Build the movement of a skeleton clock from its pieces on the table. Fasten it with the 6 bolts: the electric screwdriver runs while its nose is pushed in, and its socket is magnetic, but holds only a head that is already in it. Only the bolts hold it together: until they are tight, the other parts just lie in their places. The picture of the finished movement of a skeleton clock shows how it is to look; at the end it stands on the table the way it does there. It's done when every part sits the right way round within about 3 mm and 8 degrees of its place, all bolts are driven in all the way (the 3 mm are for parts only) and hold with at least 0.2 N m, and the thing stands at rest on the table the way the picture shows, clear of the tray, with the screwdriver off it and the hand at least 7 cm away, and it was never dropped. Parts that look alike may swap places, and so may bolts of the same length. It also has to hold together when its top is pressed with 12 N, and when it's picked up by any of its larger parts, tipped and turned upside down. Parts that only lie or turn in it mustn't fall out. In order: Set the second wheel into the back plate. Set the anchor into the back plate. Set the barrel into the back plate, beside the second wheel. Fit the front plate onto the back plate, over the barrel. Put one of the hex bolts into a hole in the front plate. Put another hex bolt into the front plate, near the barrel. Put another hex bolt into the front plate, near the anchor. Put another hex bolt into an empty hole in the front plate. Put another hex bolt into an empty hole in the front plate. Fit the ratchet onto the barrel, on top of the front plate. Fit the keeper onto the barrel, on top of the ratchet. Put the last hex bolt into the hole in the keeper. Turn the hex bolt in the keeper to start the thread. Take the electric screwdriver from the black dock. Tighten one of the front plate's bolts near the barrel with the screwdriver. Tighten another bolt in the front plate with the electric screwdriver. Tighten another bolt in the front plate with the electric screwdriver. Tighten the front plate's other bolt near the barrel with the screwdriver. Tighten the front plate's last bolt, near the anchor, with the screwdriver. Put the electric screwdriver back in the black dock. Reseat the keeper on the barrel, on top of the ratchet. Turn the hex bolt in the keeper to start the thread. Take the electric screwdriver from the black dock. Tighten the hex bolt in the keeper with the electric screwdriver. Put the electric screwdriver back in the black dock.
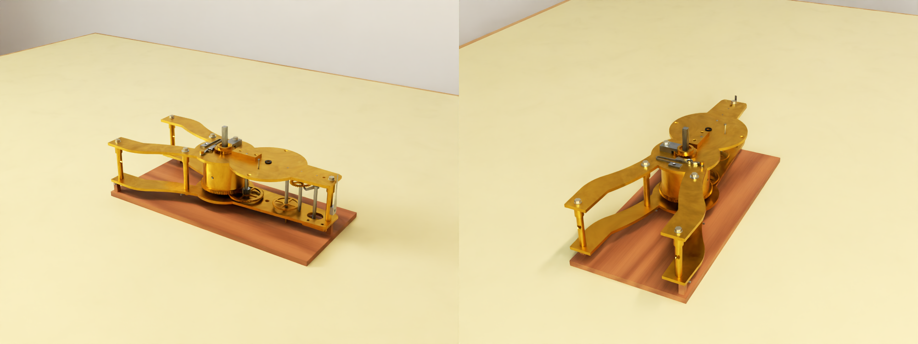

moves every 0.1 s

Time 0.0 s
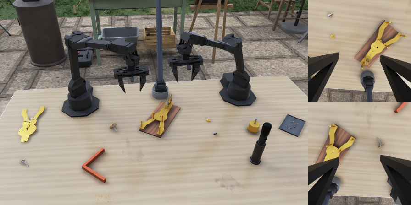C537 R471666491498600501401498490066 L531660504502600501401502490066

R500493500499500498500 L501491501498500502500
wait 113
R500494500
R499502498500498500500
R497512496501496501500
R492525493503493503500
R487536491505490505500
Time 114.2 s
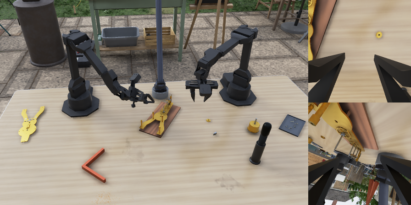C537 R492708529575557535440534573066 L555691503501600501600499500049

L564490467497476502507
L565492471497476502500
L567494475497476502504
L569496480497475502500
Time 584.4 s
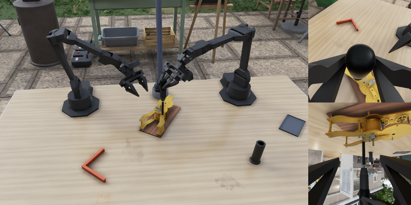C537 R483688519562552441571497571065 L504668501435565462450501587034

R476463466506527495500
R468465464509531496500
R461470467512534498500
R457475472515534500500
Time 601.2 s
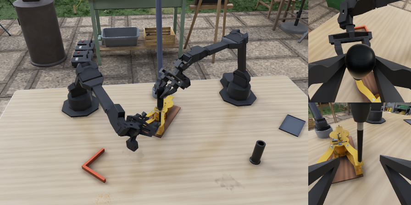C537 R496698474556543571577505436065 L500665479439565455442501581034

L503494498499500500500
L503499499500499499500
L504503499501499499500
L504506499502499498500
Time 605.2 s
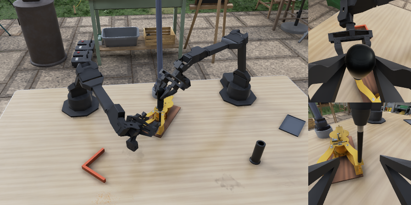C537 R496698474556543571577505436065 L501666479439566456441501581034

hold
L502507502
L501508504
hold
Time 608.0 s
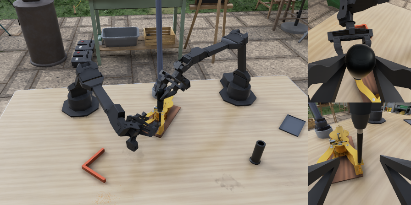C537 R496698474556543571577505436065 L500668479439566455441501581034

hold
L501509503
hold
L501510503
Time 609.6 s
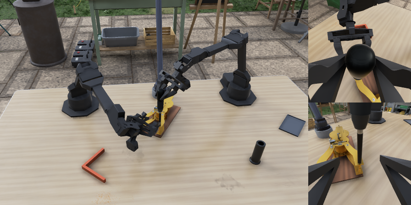C537 R496698474556543571577505436065 L501668479439565455441501581034

hold
hold
hold
hold
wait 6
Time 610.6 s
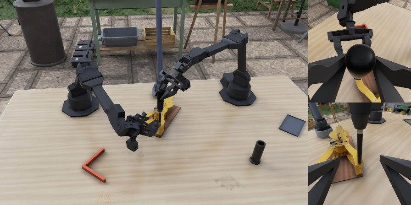C537 R496698474556543571577505436065 L501668479439565455441501581034

hold
hold
hold
hold
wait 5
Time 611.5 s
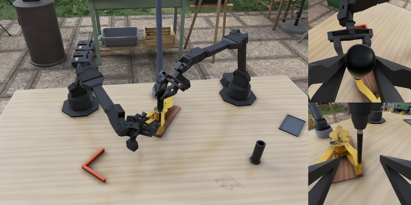C537 R496698474556543571577505436065 L501668479439565455441501581034

hold
hold
hold
hold
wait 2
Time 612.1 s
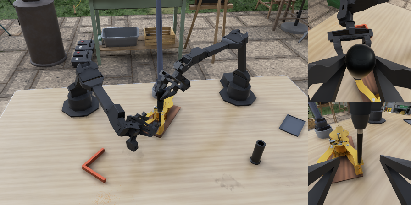C537 R496698474556543571577505436065 L501668479439565455441501581034

hold
hold
hold
hold
hold
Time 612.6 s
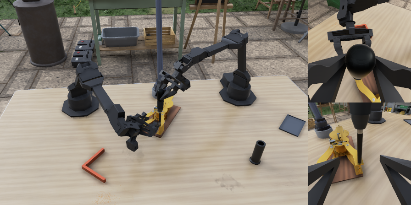C537 R496698474556543571577505436065 L501668479439565455441501581034

hold
R500486499499502500500
R498483499501504502500
R497484500504506507500
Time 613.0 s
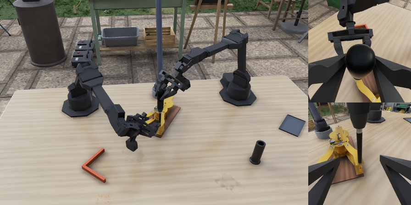C537 R496698474556543571575509435065 L501668479439565455441501581034

R495484500507509510500
R494484499509511514500
R493486499512514518500
R493487500514516520500
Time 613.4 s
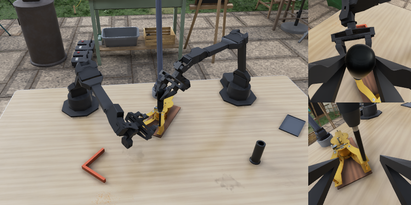C537 R494699475556544570563533429065 L501668479439565455441501581034

R492488501515517521500
R492489501515517522500
R492489501515517522500
R492490501515517523500
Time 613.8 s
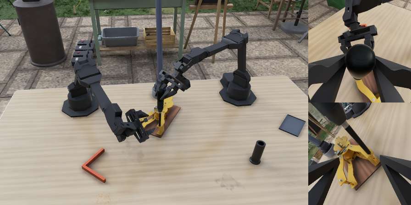C537 R492700476556546569536562430065 L501668479439565455441501581034

R491490501516517522500
R491490501516518522500
R491490500516518522500
R491490500515518522500
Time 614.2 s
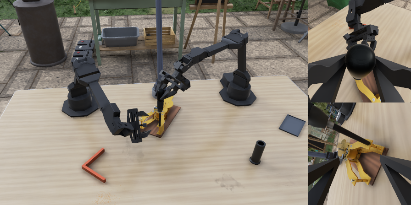C537 R490702477556547568507580440065 L501668479439565455441501581034

R491490501515518522500
R490490502515518522500
R490491502515518522500
R490491502516518522500
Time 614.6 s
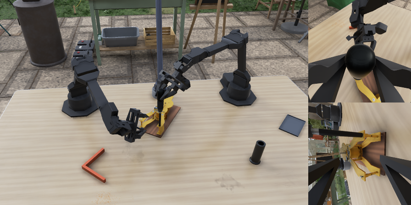C537 R487704479556549567468587463065 L501668479439565455441501581034

R491492502516518522500
R491491503516518522500
R491491503515518522500
R490491503515518522500
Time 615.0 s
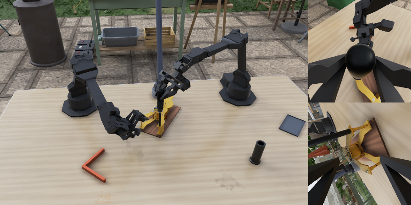C537 R484706480555550567443581487065 L501668479439565455441501581034

R490492502515519522500
R490493502515519522500
R490493502515519522500
R490493503515519522500
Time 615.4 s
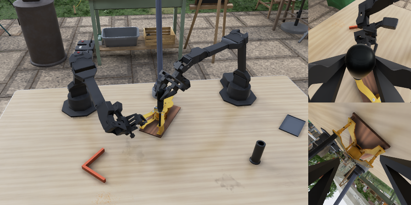C537 R481708482554552566423561515065 L501668479439565455441501581034

R490493504515519522500
R490493504515519521500
R490493504515519521500 L500508503
R490493503515519521500 L499495502500501500500
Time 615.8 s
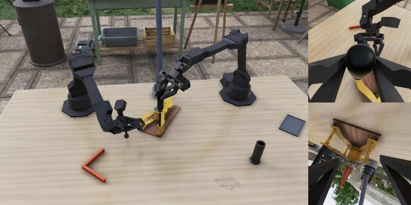C537 R478710484554553565416529545065 L501668479439565455441501581034

R491493503514518520500 L498481500498501503500
R492493502511516517500 L497469500496501505500
R493492502509513514500 L497461499495500507500
R495491501506510510500 L497459499
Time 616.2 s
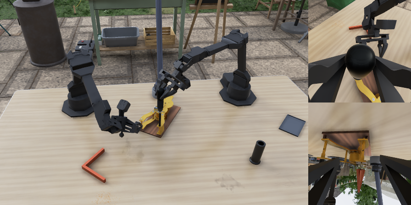C537 R475711486553555565421502562065 L500667479439565455442501581034

R496491500504507507500 L497457499
L496459501496500506500
L494465504498501503500
L486463508498503503500
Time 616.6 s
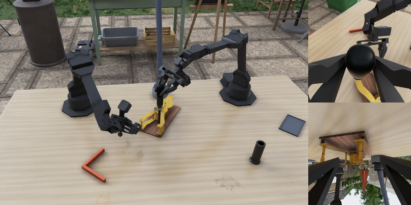C537 R474711486552555565424495565065 L500661479438564455442501581034

L474461512498505503500
L462463520498507503500
L453466527497509503500
L451474531497510503500
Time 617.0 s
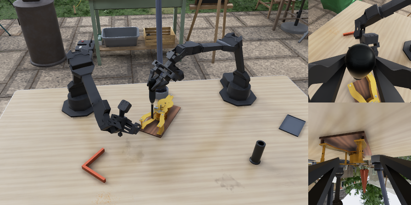C537 R474711486552555565424495565065 L489656483436565459447501585034

L455482531497509503500
L466490525497507503500
L477497517
L487500508
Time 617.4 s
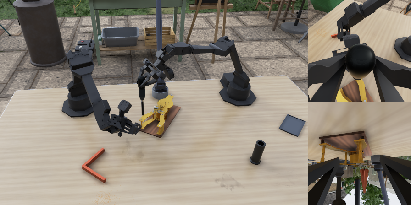C537 R474711486552555565424495565065 L478659491434566464453502588034

L493501502498501504500
L497499501
L499494501
hold
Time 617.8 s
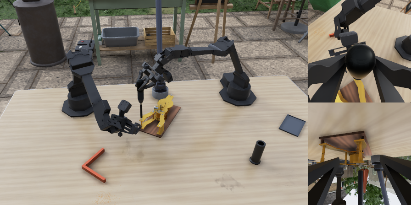C537 R474711486552555565424495565065 L477664491434566464454502589034

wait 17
L500482500
hold
L501482499
L502482497
L503482496
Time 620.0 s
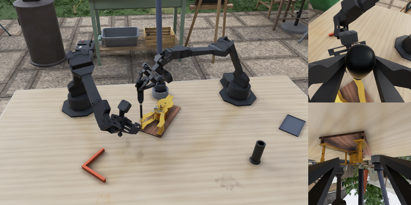C537 R474711486552555565424495565065 L477664491434566464454502589034

L503482495
L503483495
hold
hold
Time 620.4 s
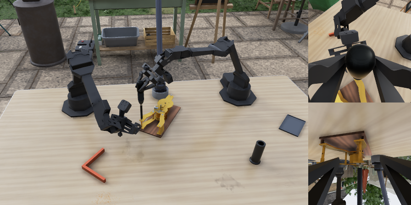C537 R474711486552555565424495565065 L477665491434566464454502589034

L502481497
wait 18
L501481497
hold
L501482497
L501483497
hold
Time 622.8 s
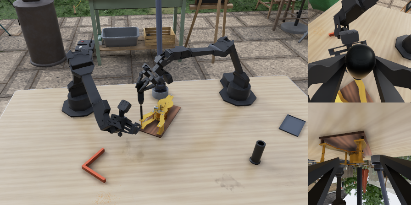C537 R474711486552555565424495565065 L477665491434566464454502589034

L502484497
hold
hold
hold
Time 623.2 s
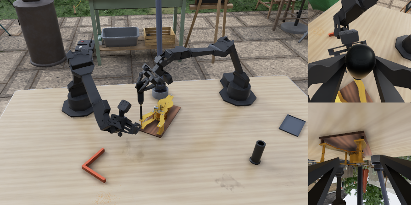C537 R474711486552555565424495565065 L477665491434566465454501589034

hold
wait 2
L502483497497500503500
hold
hold
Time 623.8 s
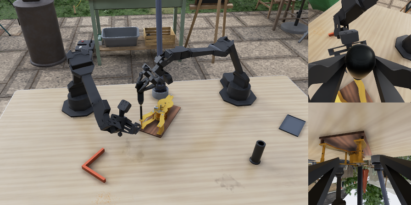C537 R474711486552555565424495565065 L477665491434566465454501589034

hold
hold
hold
hold
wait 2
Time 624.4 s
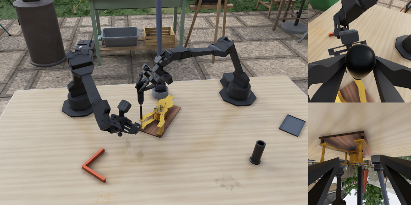C537 R474711486552555565424495565065 L477665491434566465454501589034

hold
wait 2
L502484497
L503489497498500501500
L503494498499500500500
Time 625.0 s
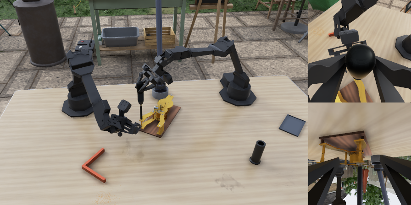C537 R474711486552555565424495565065 L477665491434566465454501589034

L504498498500500499500
L504502498
L504505498501500498500
L505507498501500497500
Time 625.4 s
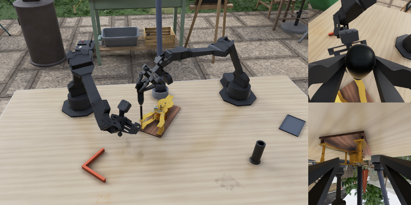C537 R474711486552555565424495565065 L477666491434566465454502589034

L505507498
hold
hold
hold
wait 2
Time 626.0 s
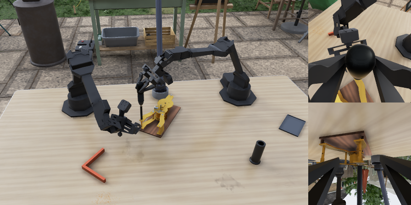C537 R474711486552555565424495565065 L477666491434566465454502589034

hold
hold
hold
hold
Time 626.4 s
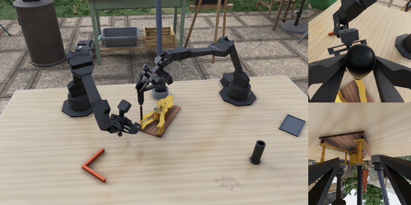C537 R474711486552555565424495565065 L477666491434566465454502589034

hold
hold
hold
hold
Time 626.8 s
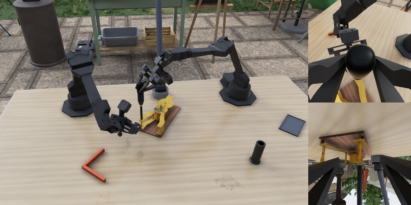C537 R474711486552555565424495565065 L477666491434566465454502589034

hold
hold
hold
hold
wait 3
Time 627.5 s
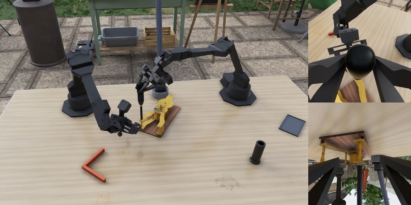C537 R474711486552555565424495565065 L477666491434566465454502589034

L504507498501499498500
hold
hold
hold
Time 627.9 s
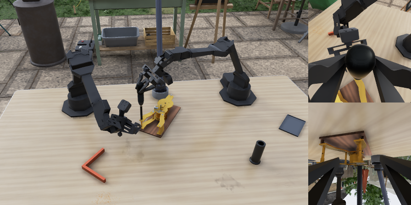C537 R474711486552555565424495565065 L477666491434566465454501589034

L503506499
hold
L504507499
hold
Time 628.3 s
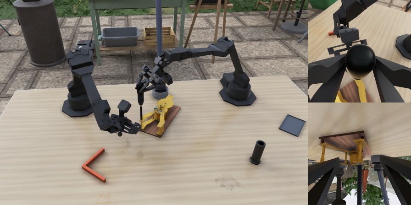C537 R474711486552555565424495565065 L477667491434566465454501589034

hold
hold
L504506499
L504507499
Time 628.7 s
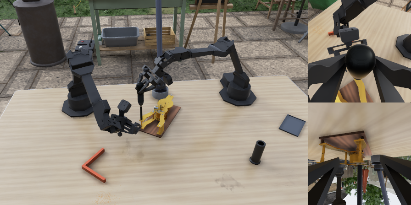C537 R474711486552555565424495565065 L477667491434566465454501589034

hold
hold
hold
hold
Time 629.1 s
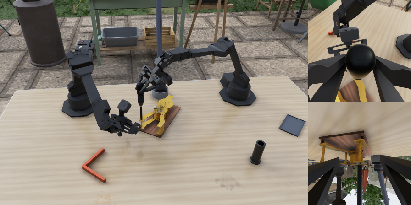C537 R474711486552555565424495565065 L477667491434566465454501589034

L504507499
hold
hold
hold
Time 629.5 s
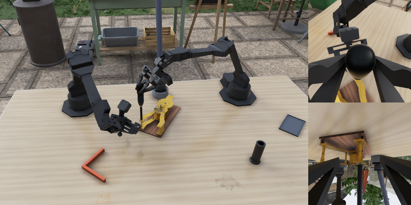C537 R474711486552555565424495565065 L477667491434566465454501589034

L504507499
hold
L504507499
hold
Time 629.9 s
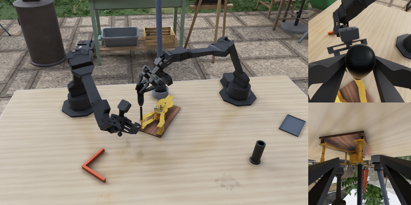C537 R474711486552555565424495565065 L477667491434566465454501589034

L504508499
hold
hold
L504508499
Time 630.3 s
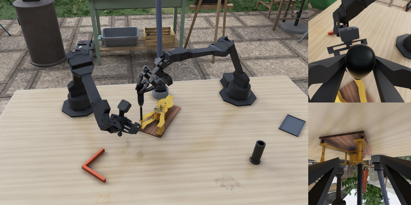C537 R474711486552555565424495565065 L477668491434566465454501589034

hold
L504508499
hold
L504509499
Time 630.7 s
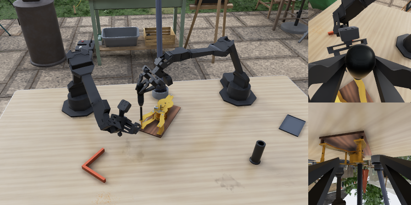C537 R474711486552555565424495565065 L477668491434566465454501589034

hold
hold
hold
L504509499
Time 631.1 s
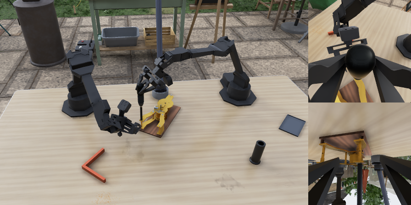C537 R474711486552555565424495565065 L477668491434566465454501589034

hold
L504510499
hold
hold
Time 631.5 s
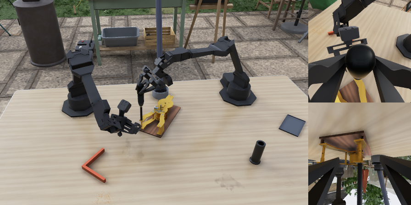C537 R474711486552555565424495565065 L478668491434566465454501589034

hold
hold
hold
hold
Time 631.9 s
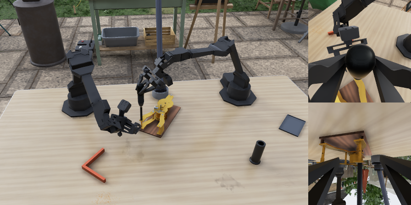C537 R474711486552555565424495565065 L478668491434566465454501589034

hold
hold
hold
hold
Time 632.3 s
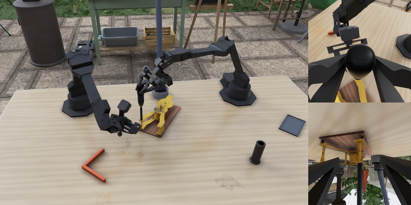C537 R474711486552555565424495565065 L478668491434566464454501589034

hold
hold
hold
hold
